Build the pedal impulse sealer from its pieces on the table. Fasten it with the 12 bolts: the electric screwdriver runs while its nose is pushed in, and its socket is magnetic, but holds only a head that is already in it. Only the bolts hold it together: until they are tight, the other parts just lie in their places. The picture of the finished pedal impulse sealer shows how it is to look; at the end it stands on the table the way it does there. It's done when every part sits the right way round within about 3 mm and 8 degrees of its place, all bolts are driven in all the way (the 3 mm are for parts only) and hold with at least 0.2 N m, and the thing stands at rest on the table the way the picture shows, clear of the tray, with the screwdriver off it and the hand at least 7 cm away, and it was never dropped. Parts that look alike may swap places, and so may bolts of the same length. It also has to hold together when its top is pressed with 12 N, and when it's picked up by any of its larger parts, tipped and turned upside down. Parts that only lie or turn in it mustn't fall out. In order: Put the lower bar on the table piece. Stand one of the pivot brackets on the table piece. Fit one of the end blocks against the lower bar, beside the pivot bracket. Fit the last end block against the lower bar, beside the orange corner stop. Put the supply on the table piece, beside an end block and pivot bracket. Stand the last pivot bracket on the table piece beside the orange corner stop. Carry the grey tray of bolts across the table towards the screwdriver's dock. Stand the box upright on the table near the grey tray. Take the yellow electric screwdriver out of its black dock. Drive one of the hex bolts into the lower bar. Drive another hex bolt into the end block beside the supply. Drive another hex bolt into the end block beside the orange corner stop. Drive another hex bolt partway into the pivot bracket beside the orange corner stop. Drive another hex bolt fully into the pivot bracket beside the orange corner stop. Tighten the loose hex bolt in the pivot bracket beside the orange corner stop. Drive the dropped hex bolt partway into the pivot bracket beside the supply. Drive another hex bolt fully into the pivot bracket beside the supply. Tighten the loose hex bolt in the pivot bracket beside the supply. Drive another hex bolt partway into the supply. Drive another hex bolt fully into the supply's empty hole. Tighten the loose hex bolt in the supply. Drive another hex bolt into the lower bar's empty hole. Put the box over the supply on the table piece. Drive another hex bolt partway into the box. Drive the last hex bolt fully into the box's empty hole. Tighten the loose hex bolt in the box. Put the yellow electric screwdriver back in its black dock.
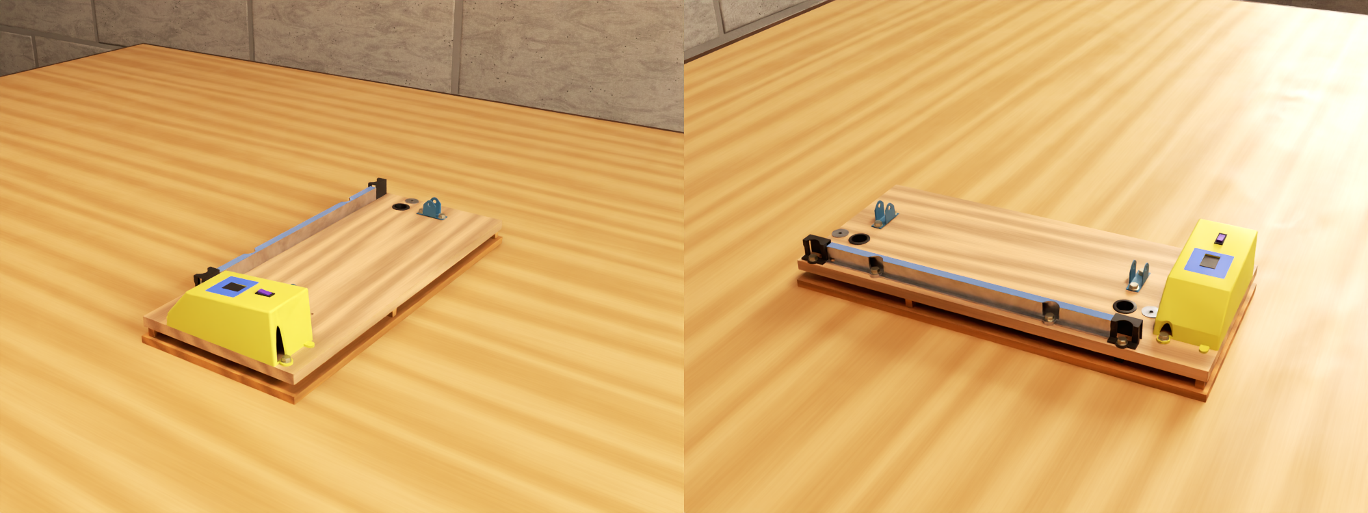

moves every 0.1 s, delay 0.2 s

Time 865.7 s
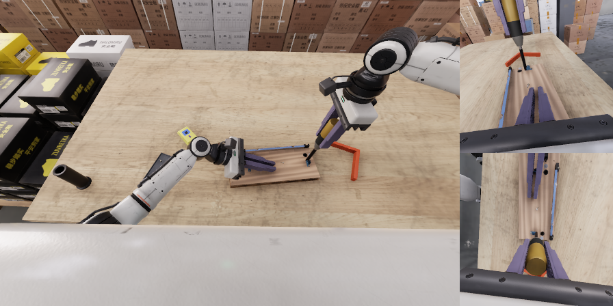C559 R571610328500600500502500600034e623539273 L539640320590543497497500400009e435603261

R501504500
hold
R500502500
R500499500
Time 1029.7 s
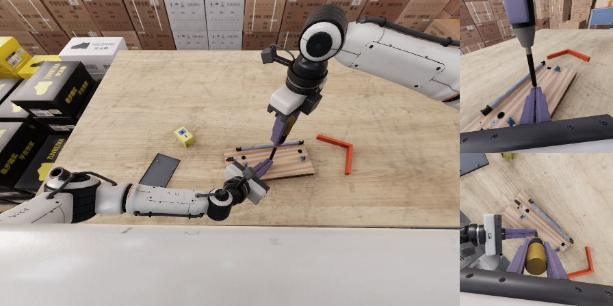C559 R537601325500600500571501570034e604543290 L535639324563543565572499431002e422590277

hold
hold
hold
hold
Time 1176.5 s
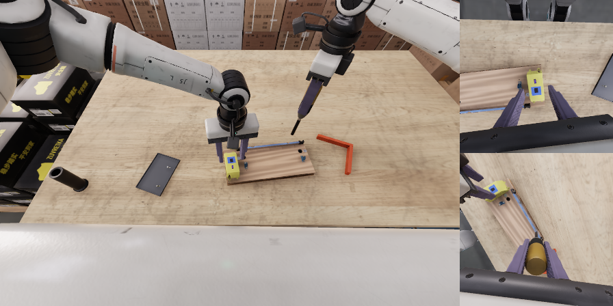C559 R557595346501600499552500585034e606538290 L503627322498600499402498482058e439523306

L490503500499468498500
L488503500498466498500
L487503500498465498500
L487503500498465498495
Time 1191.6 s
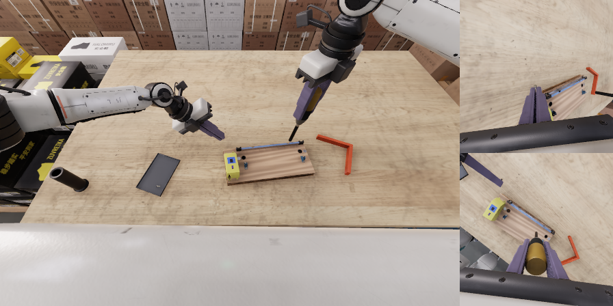C559 R552591336500600499585500553034e608537288 L496635349561579509579439501002e405552295

R497499492500509500500 L549498492525522496500
R497500493500510500500 L548498489526522497500
R497500494500510500500 L546497487526521497500
R498500495500509500500 L543499483526520497500
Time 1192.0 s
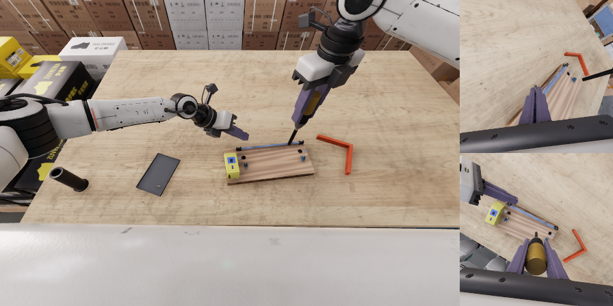C559 R551591333500600499591500541034e609537287 L518634347570570514566443451002e414558297

R498500495500508500500 L540501480527520497500
R498501496500506500500 L536503477528518498500
R499503498500504500500 L532503477527517498500
R500505499 L525505479522514498500
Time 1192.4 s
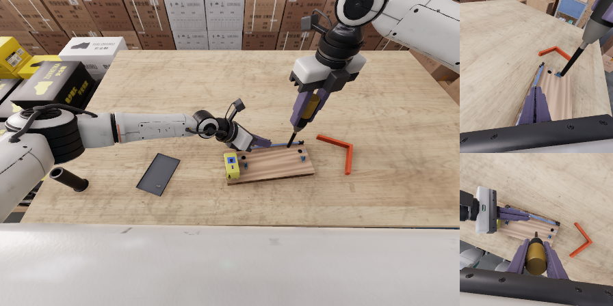C559 R550592331500600499596500528034e609538287 L537634339578560518543470415002e423564297

R500506499 L517508484517510499500
R500506500 L509508491510506499500
R500505500 L503508497504502500500
R500505500 L501506499
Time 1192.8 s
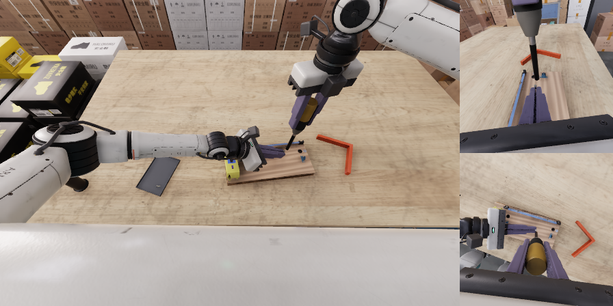C559 R550594330500600499597500526034e610539287 L547637331583552520525498403002e427571294

R499505500 L500503500
R499503500
R500502500
hold
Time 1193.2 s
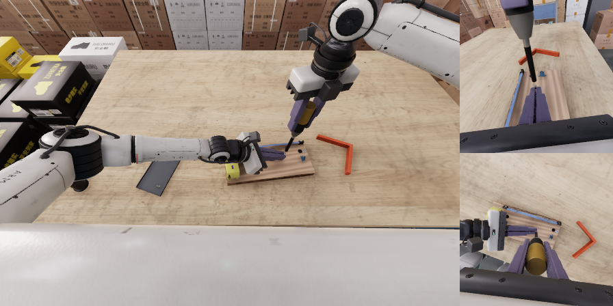C559 R549597330500600499597500526034e609540286 L548639330583552520524500403002e428573293

hold
hold
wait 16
R500501500
R500503500
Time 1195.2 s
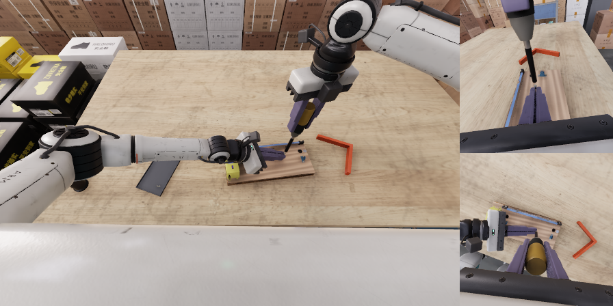C559 R550598330500600499597500526034e610541286 L548639330583552520524499403002e428573293

R500505500
R500506500
R500505500
R500503500
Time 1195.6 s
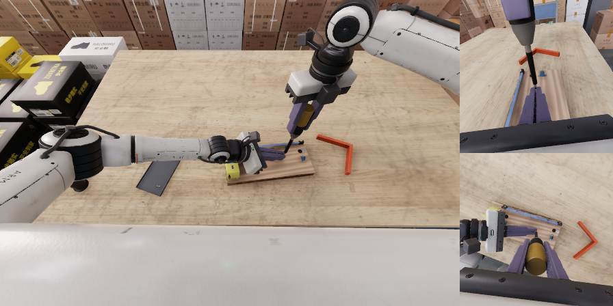C559 R550600330500600499597500526034e610542286 L548639330583552520524499403002e428573293

R500501500
hold
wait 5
R500499500500493500500
R499499500500482500500
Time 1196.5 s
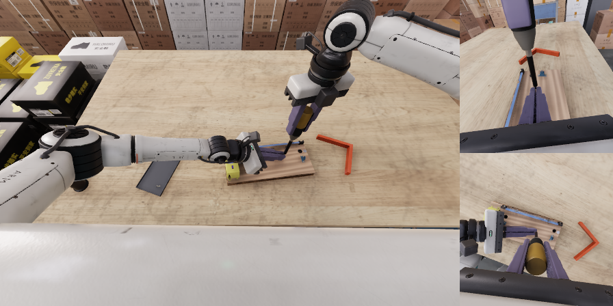C559 R550601331500600499597500526034e610542286 L548639330583552520524499403002e428573293

R499499500500476500500
R499499499500474500500
R500499499500474500500e501496500
R500500500500474500500
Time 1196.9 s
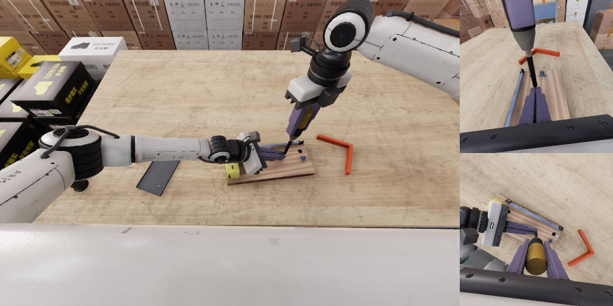C559 R549601331500600499588500547034e609542286 L548639330583552520524499403002e428573293

R500499500500481500500
R500499500500492500500
hold
hold
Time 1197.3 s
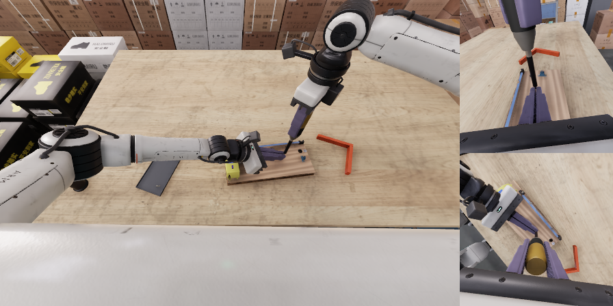C559 R550601331501600499566500575034e610541286 L548639330583552520524499403002e428573293

hold
R500499500500497500500
R500499499500487500500
R500499499500478500500
R499499499500475500500
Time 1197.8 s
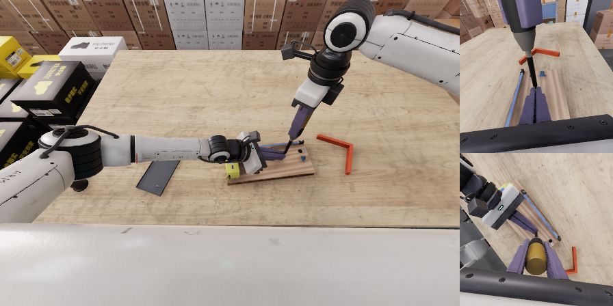C559 R550601331501600499563500578034e610541286 L548639330583552520524500403002e428573293

R499499500500474500500
R500499500500474500500
R500499500500477500500e501496500
R500499499500486500500 Le501496502
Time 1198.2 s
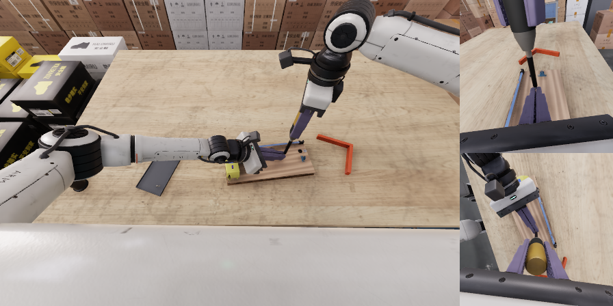C559 R550601330501600500531500595034e610541286 L548639330583552520524500403002e428573293

hold
R500499500
hold
L499500500
